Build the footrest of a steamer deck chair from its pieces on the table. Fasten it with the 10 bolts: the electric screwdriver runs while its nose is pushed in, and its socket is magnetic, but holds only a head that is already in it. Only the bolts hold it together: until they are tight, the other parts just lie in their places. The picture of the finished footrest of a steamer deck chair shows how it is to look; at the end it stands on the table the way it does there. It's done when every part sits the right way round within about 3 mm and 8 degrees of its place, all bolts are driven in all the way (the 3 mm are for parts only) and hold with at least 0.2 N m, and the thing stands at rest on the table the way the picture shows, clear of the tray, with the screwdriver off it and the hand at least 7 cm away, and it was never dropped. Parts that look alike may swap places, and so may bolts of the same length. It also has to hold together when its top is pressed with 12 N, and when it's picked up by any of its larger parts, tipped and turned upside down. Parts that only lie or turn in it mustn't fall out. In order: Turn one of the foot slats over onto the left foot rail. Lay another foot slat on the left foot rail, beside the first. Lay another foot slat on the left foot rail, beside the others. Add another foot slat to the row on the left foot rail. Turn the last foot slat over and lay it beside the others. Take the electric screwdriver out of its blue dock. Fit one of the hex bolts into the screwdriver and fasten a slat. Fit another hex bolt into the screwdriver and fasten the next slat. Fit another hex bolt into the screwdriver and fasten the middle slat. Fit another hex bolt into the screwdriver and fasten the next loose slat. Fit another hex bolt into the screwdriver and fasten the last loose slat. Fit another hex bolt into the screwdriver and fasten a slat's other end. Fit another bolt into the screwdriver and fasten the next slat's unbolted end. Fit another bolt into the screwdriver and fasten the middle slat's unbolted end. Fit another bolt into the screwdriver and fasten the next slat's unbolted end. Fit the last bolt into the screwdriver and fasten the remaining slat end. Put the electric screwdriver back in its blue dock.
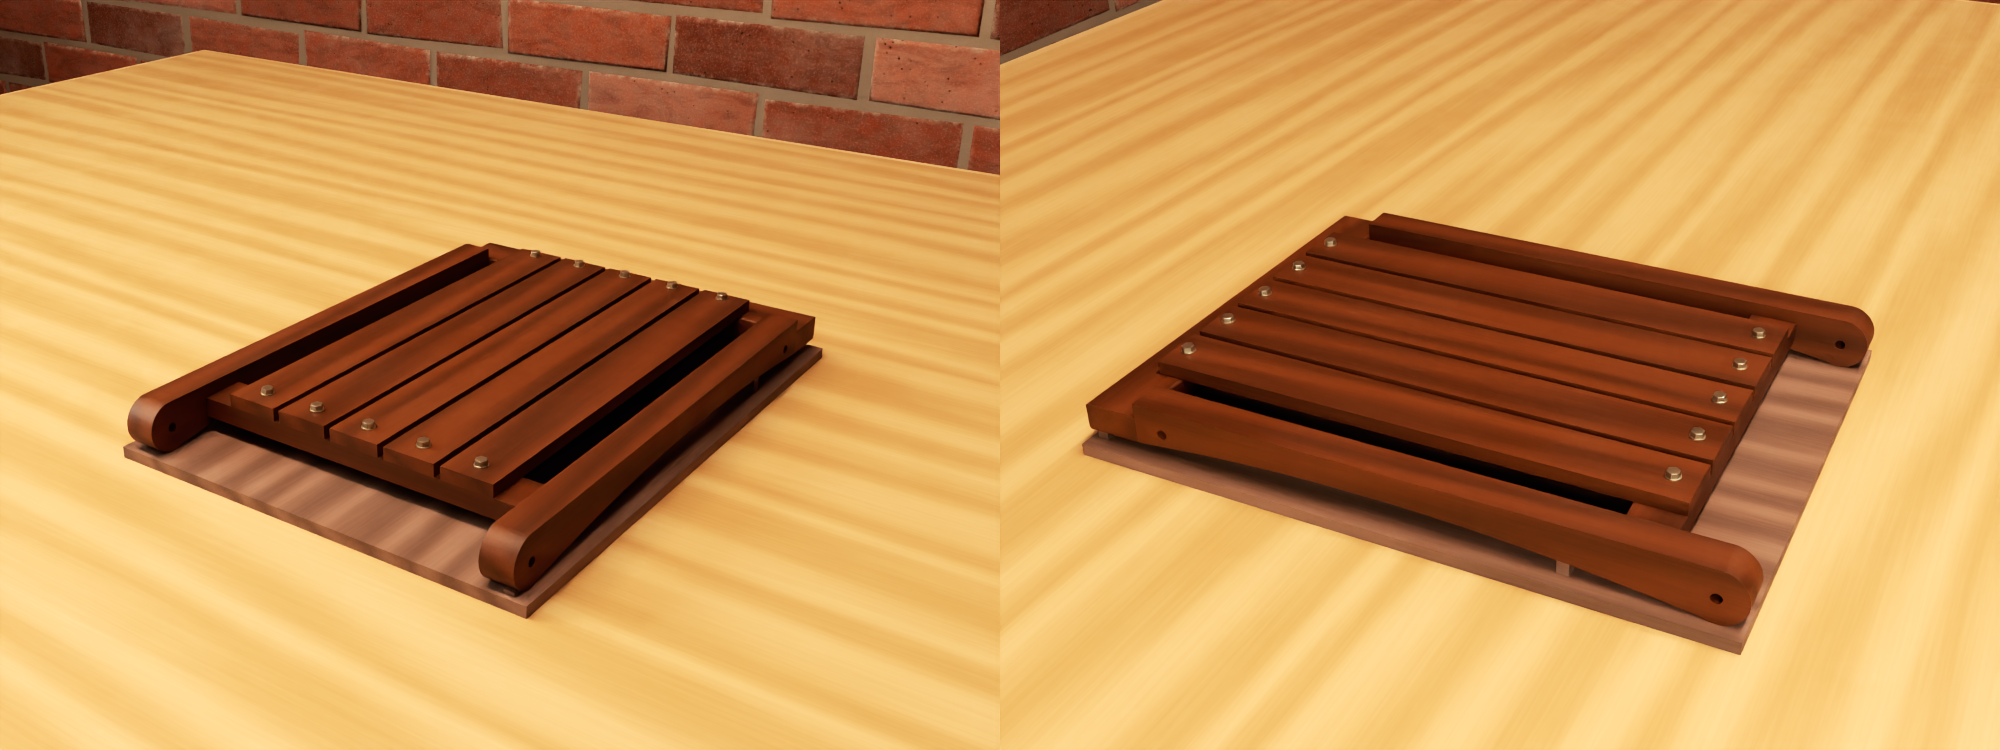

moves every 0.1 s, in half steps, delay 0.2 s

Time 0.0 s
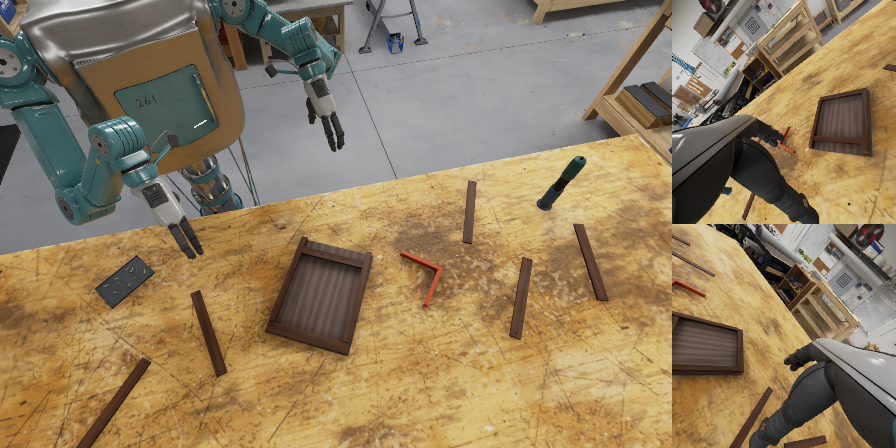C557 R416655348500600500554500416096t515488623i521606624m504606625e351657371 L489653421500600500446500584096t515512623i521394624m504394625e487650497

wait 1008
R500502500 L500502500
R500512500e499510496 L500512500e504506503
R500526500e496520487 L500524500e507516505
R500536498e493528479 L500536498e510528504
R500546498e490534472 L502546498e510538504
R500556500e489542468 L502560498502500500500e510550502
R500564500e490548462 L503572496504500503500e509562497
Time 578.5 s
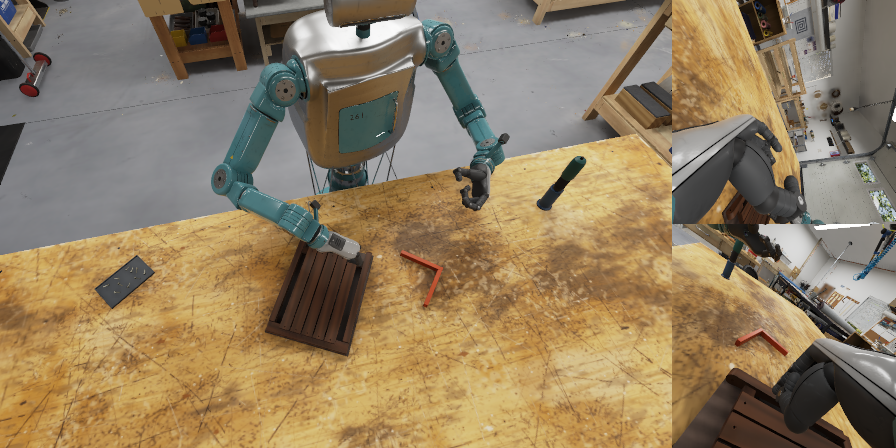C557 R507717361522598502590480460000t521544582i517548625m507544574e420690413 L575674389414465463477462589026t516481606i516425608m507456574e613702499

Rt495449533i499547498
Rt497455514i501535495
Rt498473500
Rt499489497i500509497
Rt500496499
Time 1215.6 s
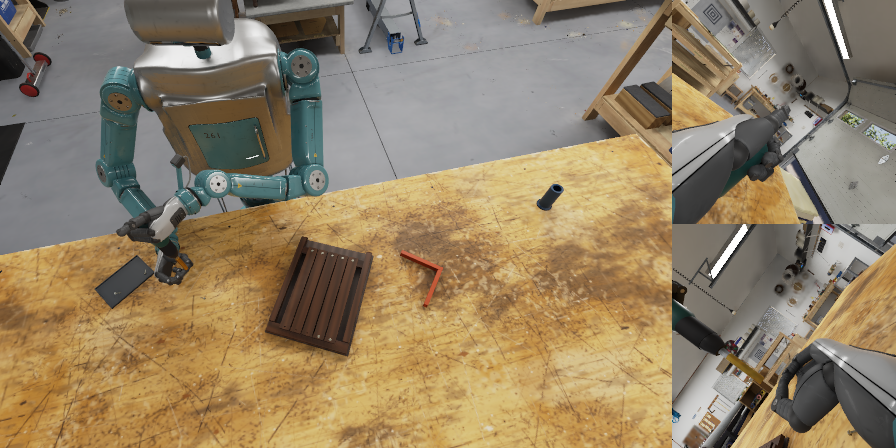C557 R396706348592482466465496406000t518540606i520550607m506545563e316705439 L384647344403495475475504597000t565405580i522467567m505471564e476690412

R492508501507492519500t500495500i499509501m500497509 L532508491498486498500
R498506500508490524500t500494501i499508501m500499508 L534510489500486498500e508514513
R504502501508488528500m500500505 L536512488500486498500
R504502499507488530500m500501503 L536514488500484500500
R502506498507490532500e563540537 L536512490500484500500e505516517
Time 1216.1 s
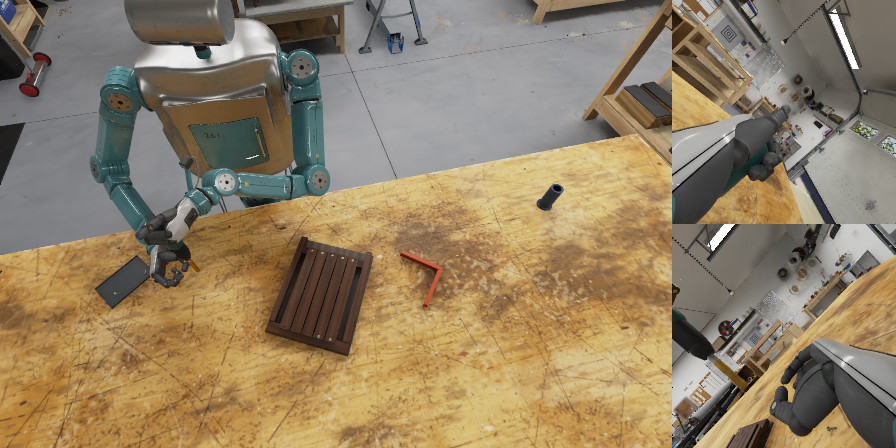C557 R395709348597502474474497403001t518535606i519559608m506543573e314704442 L393649341407495463463504593000t565405580i522467567m505471564e477694416

R500510498509492534500 L536512490500484498500
R500510498509492534500 L536512490500484498500
R501508496507494534500 L534514489500486498500
R501510496507496534500 L534512489500486498500
R501512496507496532500 L536512490500484500500
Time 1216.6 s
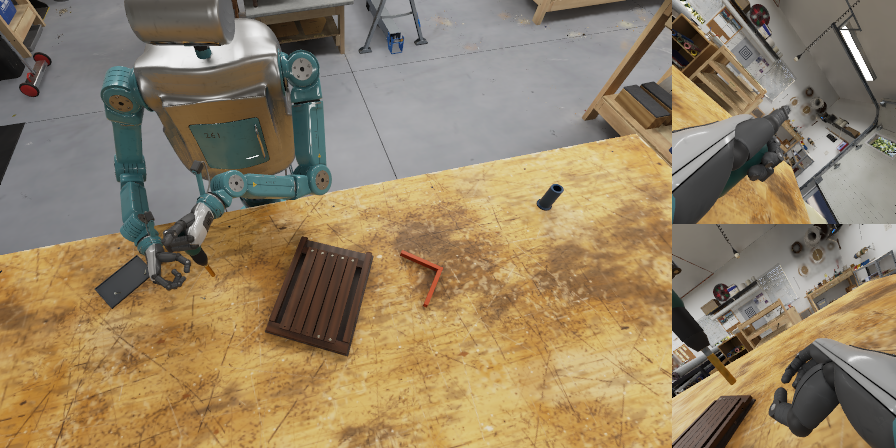C557 R395712348593532483483497402002t518534607i519560608m506544574e325710445 L403653337413495451450504587000t565405580i522467567m505471564e478699421

R501512496507498534500 L534512489500484500500e500510514
R501512496506498535500 L530512489500486498500
R502514498507500534500 L530510489500488498500
R502514498505500533500 L528510490502488500500
R501516496505500533500 L519506495
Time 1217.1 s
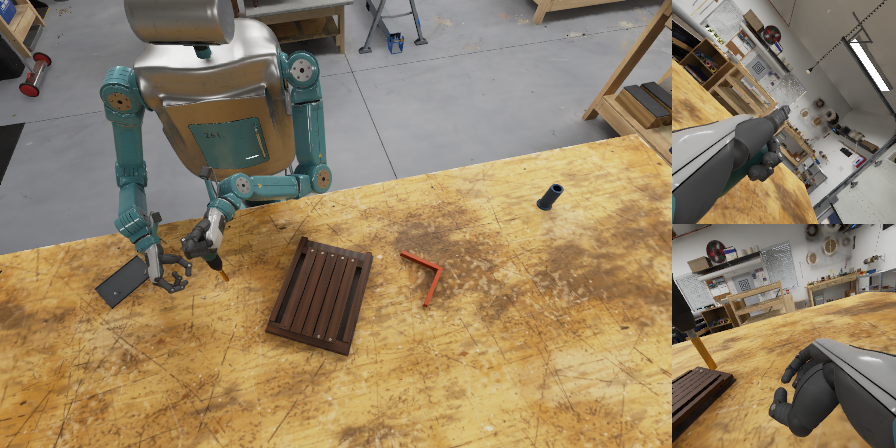C557 R395717347579560487485499401002t518534607i519560608m506544574e327710439 L412656334420494440440504580000t565405580i522467567m505471564e478701425

R501516496505502533500 L511504498500494498500
R501518496507504534500 L504500499500496498500
R500518498507504534500
R498520498507504534500 L500498500
R499520496507506534500
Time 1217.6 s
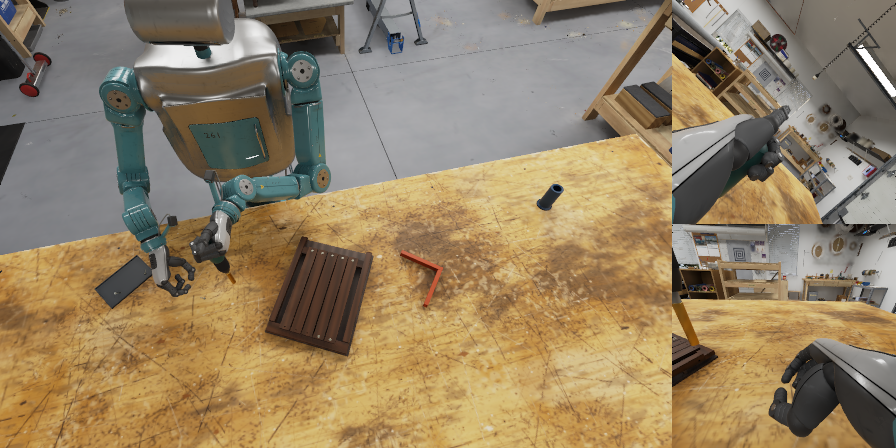C557 R394722346557582490483500401002t518534607i519560608m506544574e332710432 L415657333423494436436504577000t565405580i522467567m505471564e477703426

R499520496507506534500
R499522496507506534500
R499524496507506532500
R501526496506506527500
R500526498504506523500
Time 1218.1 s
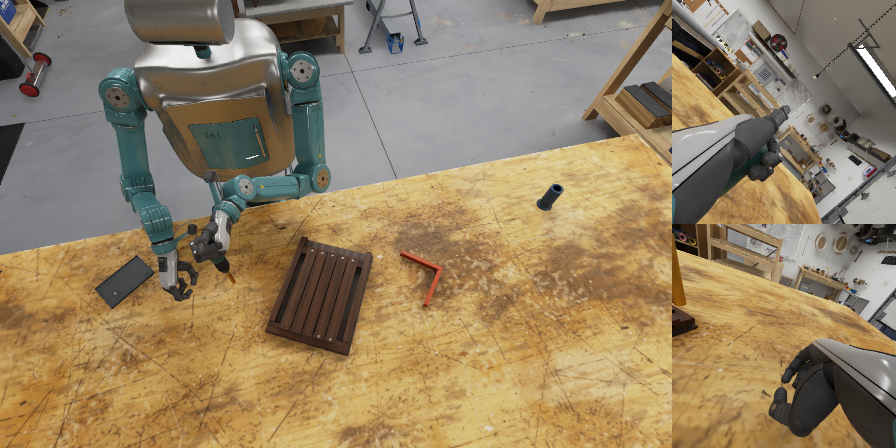C557 R393729345530595493478500402002t518534607i519560608m506544574e338709424 L416657333423494436436504576000t565405580i522467567m505471564e477703426

R500528498505506519500
R500526498504504513500
R500524500501502508500
R500516500499500504500
R500510500
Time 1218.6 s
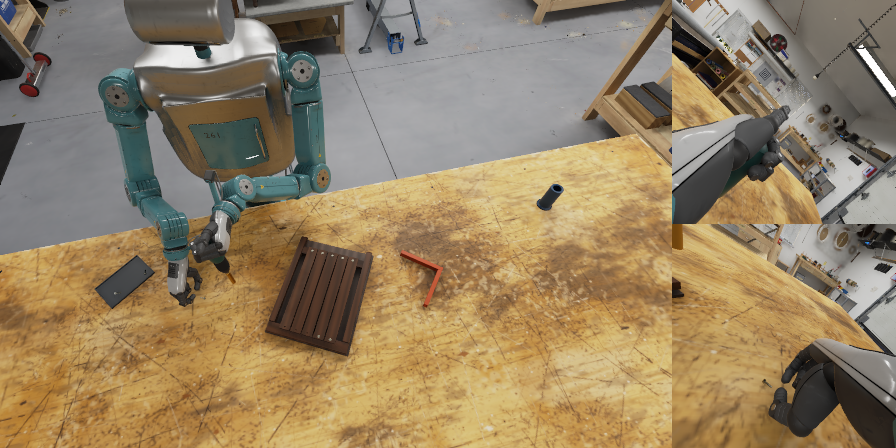C557 R392736345515599496474500404002t518534607i519560608m506544574e343709422 L416657333423494436436504577000t565405580i522467567m505471564e477703426

R500506500
hold
hold
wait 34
R505500497500496500500
R509500495500494500500
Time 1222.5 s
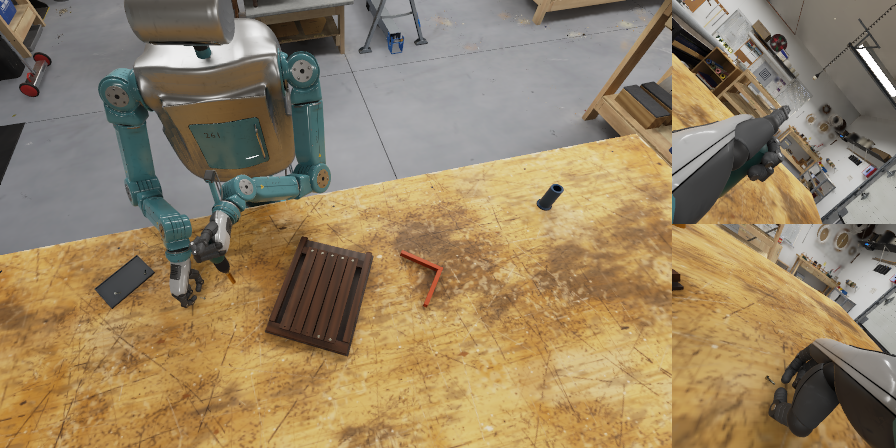C557 R392738345514599496474500403002t518534607i519560608m506544574e343709422 L416657333423494436436504577000t565405580i522467567m505471564e477703426

R511500494500494500500
R511500496500494500500
R509502495500492500500
R509504495
R505506497500496498500
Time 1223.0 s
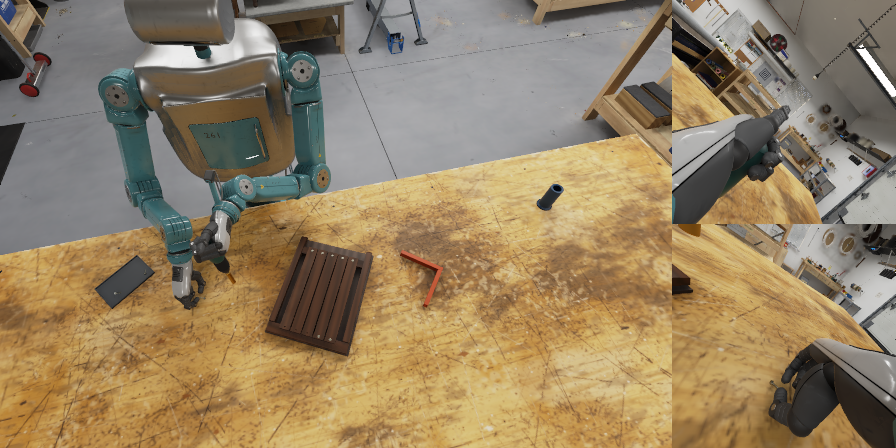C557 R395738343514599497480500402002t518534607i519560608m506544574e343709421 L416657333423494436436504577000t565405580i522467567m505471564e477703426

R502508500
R498508502500500500500
R500506500
R500504500
hold
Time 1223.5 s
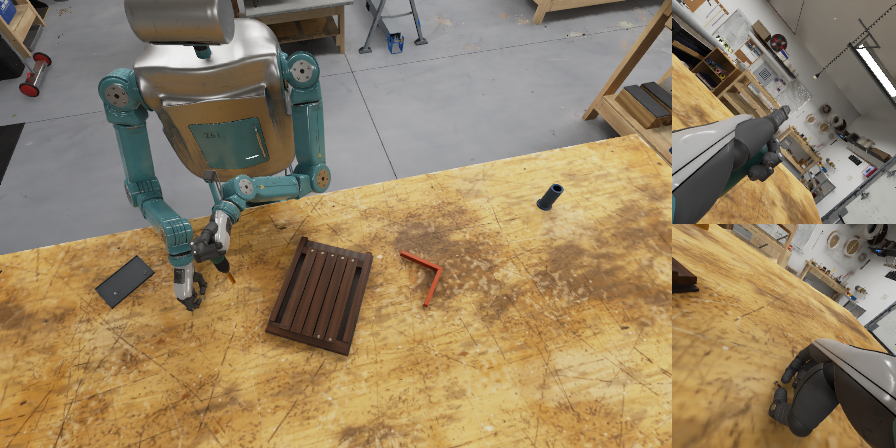C557 R395740343515599497481500402002t518534607i519560608m506544574e343709421 L416657333423494436436504577000t565405580i522467567m505471564e477703426

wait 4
R500502500
hold
R500502500t500502500i500499500
Rt500505500i500495500
R500502500
Ri500495500
Ri501495500
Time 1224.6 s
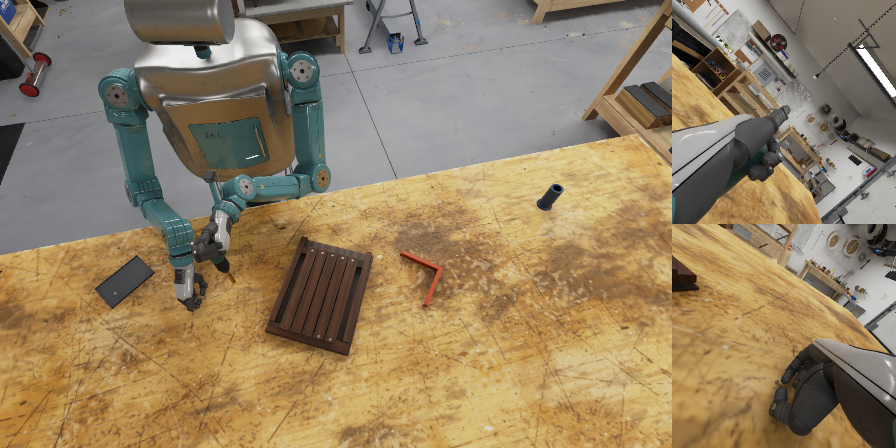C557 R395740343515599497481500402000t518537606i519557608m506544574e343709421 L416657333423494436436504577000t565405580i522467567m505471564e477703426

R500502502
Rt499503500
Rt500500499i500499499m500500499
R500504500t500501498i500498498m500500497
R500504500
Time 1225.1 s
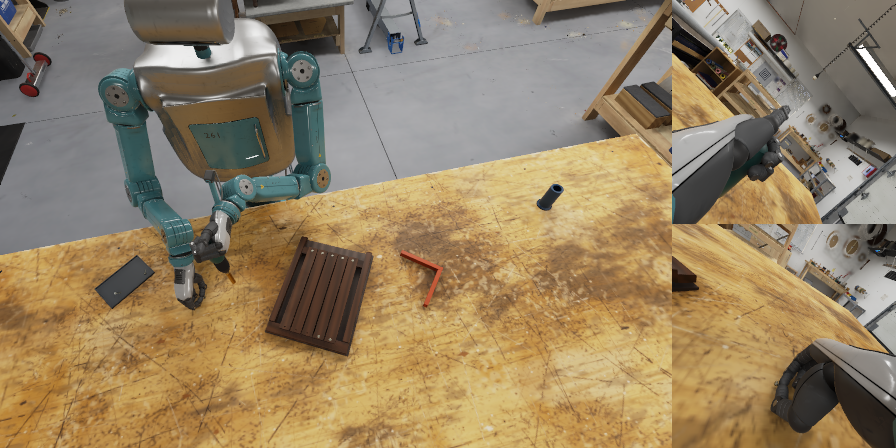C557 R395740343515599497481500402000t518540606i519553608m506544574e343709421 L416657333423494436436504577000t565405580i522467567m505471564e477703426

Rt500502499i500497499m500500497
Rm500500497
Rm500500497
Rm500500497
R500500502m500500497e534516526
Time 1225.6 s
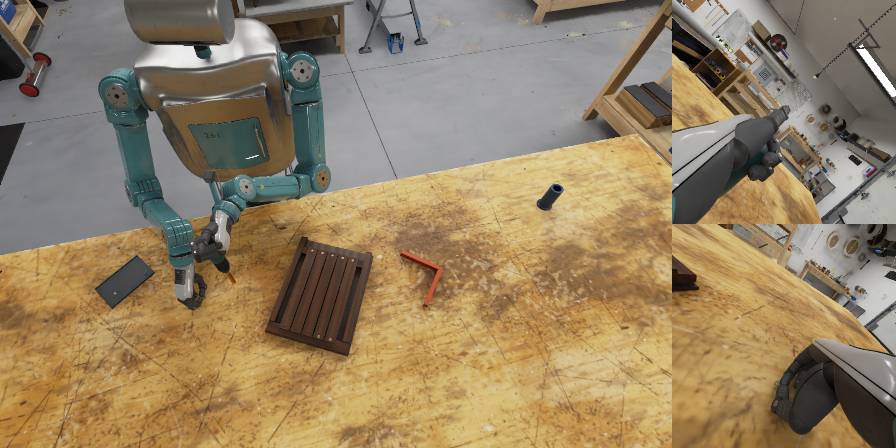C557 R395740343515599497481500402000t518539605i519552607m507544570e343709421 L416657333423494436436504577000t565405580i522467567m505471564e477703426

R500492502t500502500i500498499
R502484502m499500500e504502499
R500478498m500500501
R500480498t500501500e486492484
R500486500i500499499m500500501
